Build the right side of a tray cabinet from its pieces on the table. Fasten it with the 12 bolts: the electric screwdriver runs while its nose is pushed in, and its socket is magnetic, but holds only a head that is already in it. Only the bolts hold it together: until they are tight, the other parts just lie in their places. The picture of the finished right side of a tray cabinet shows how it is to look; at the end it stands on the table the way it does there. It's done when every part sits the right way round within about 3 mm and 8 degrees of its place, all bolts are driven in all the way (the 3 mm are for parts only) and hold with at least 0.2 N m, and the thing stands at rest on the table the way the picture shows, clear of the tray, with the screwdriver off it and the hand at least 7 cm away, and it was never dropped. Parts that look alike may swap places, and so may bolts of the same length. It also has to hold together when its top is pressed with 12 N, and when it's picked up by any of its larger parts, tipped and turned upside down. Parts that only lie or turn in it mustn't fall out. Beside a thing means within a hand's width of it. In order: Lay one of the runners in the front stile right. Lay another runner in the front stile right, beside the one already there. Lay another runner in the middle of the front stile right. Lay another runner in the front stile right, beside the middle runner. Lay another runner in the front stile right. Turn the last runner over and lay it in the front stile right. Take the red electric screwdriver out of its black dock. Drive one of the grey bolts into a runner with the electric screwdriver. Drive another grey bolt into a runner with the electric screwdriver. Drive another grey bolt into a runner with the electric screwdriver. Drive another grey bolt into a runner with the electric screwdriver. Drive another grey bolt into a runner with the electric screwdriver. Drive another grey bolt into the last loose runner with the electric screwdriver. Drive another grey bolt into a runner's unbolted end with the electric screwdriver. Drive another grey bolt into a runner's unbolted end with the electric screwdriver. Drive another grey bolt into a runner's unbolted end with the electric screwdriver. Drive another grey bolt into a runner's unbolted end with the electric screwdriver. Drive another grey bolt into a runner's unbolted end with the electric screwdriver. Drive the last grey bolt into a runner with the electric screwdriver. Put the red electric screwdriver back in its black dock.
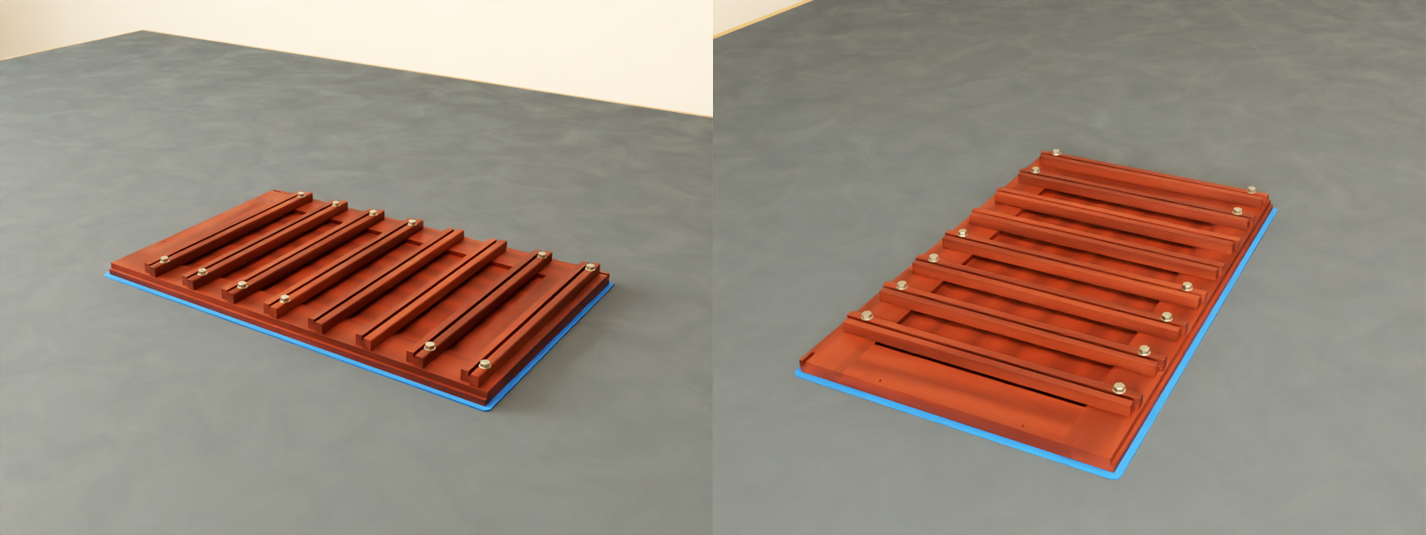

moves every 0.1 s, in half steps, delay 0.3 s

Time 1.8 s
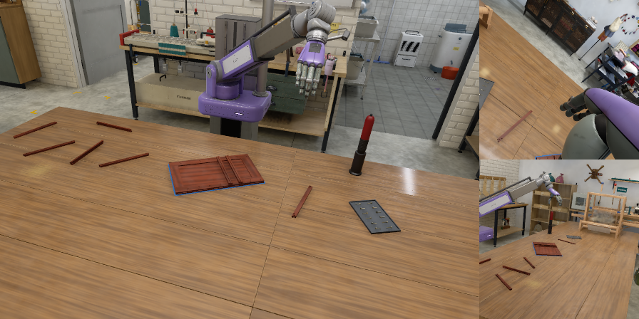C531 R561579501500600500472500404093t515490622i521603619m504605623r487605619l472601598e554541548

R499498501
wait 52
R499496501
R499490501
R497480503
R497468503
R499458501
R499452501e500452500
R499444501e501442501
R497436503e500432503
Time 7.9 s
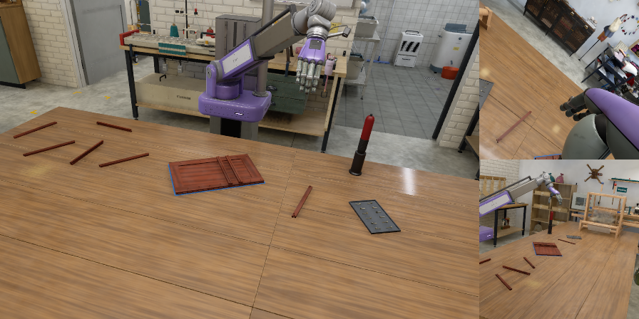C531 R561575502500600500472500404093t515490622i521603619m504605623r487605619l472601598e554536548

R499432501e500428503
R499426501e500422503
R499420501e500416503
R499420501e500414503
R497416500e499410504
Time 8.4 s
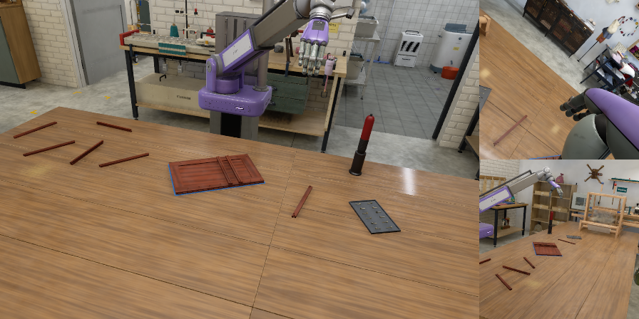C531 R561560502500600500472500404093t515490622i521603619m504605623r487605619l472601598e554521548

R497416500e499408504
R499418501e497410506
R499424501e498412507
R499426501e498414507
R499430501e497416508
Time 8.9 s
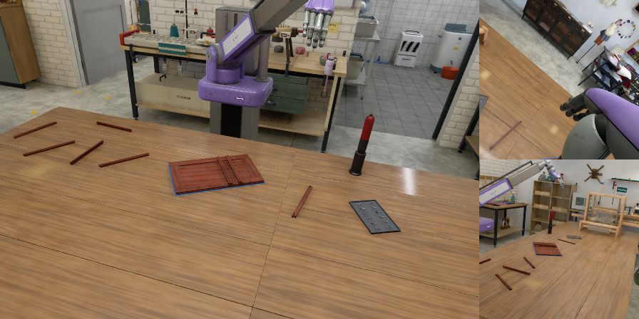C531 R561541501500600500472500404093t515490622i521603619m504605623r487605619l472601598e554505547

R499436501e497422508
R499444501e497430508
R497450500e497436508
R497462503e497448508
R497472503e497458508
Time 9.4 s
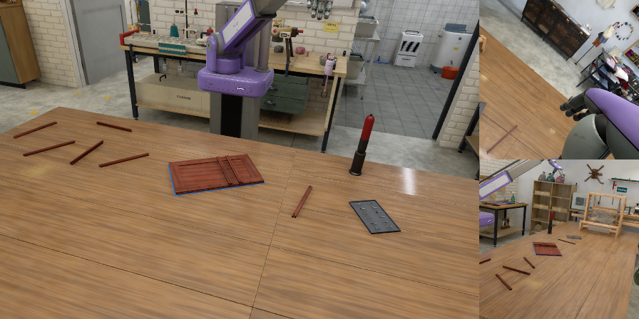C531 R561522501500600500472500404093t515490622i521603619m504605623r487605619l472601598e554485547

R499482501e497468508
Re498478507
Re498484507
Re498488507
Re497488506
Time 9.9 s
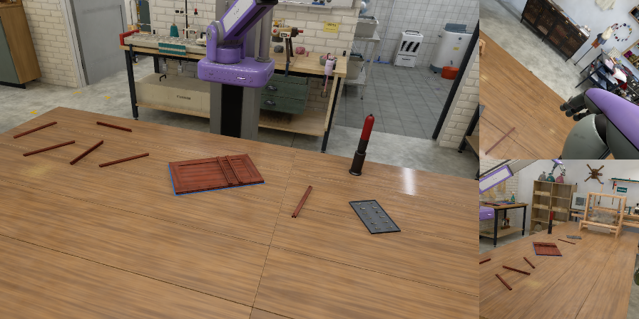C531 R561515502500600500472500404093t515490622i521603619m504605623r487605619l472601598e554478547

Re497486506
Re499486504
hold
Ri499500500m500497500
Ri498500500m500484501r500487503l500496502
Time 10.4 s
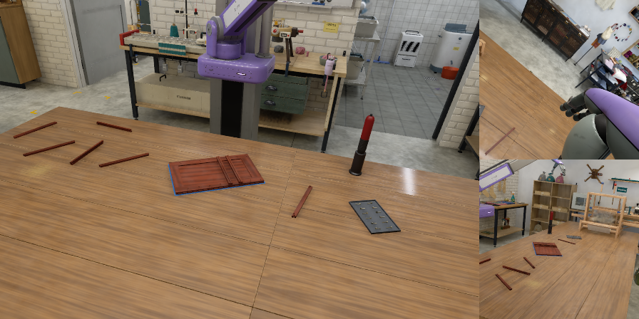C531 R561515501500600500472500404093t515490622i521603619m504605623r487605619l472601598e554478547

R497496503i496500500m500453490r500461499l501477507
Ri495500500m501442474r502436478l506450499
Rm502450465r503443462l509441480
Rm502474472r503465461l508454468
Rr502487475l505478474
Rm501497494r501496490l503493485
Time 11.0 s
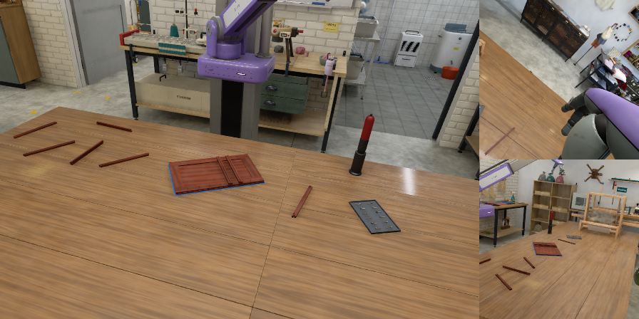C531 R561515501500600500472500404070t515490622i516603619m505546602r489544604l476555600e554478547

Rm500499498
Rr500499498l502499496
hold
Rl501500499
Rr500500499
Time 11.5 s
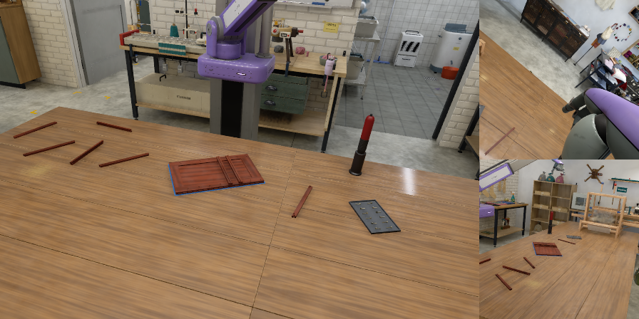C531 R561515501500600500472500404065t515490622i516603619m506536587r491531578l481532571e554478547

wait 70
R496500501t500502500i500498501
R483506500499506499500t500506500i500495502
R466514497500514497500t500509500i500492502
R441528490500524497500t500511500i500491502
R421538484500530497500t500510498i499491500
R408546483500536494500t500511492i499491495
R404548484500538494500t500511487i500491490
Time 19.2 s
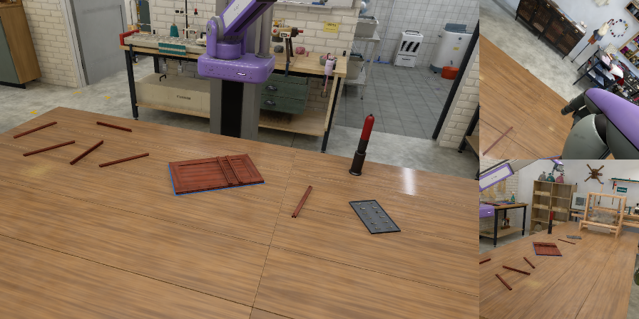C531 R555518500501600500464500407052t515499622i516595621m506536587r491531578l481532571e550481546

R404548487499540496500t500509487i501490486
R407546490499538496500t501509491i502490489
R408550491499538496500t501509494i501490493
R408552491497538497500t502510496i502490497
R408554494497540497500t501511497i501491499
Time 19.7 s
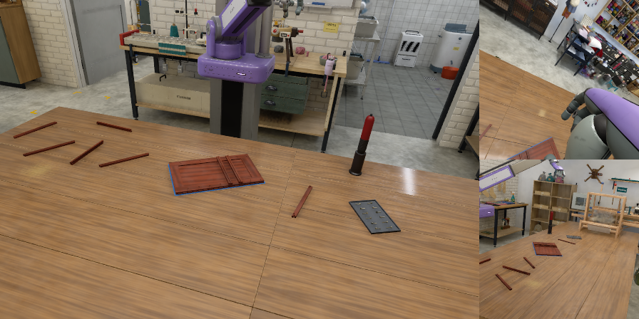C531 R535529497505600498439502421030t515513609i516582610m506536587r491531578l481532571e539489542

R407552498496540496500t501508499i501495500
R405550505496540496500t500503500i500495500
R406550510497538497500i500496500
R408552514497538497500t500500499
R411558514497538497500t500502500
